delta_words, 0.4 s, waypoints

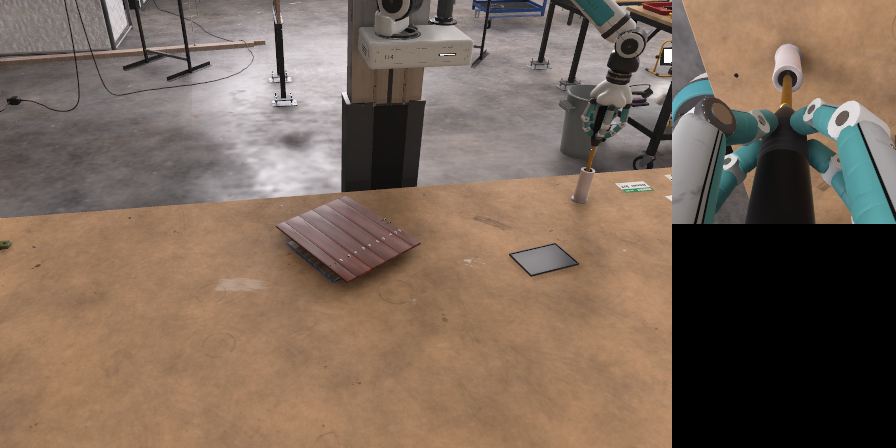R 753 634 1411, -5 100 3, -79 -2 -61, 27, tips 0 -21 146, 21 -7 147, 13 18 146, -13 18 147, -20 -7 146. Base. Camera 864, 0 56 83, 100 0 0

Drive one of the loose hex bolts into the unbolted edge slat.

R right 1 up 39 near 1 tipaway 0 close 14t500523485i467511475m480472476r520472475l532511476 B500500500
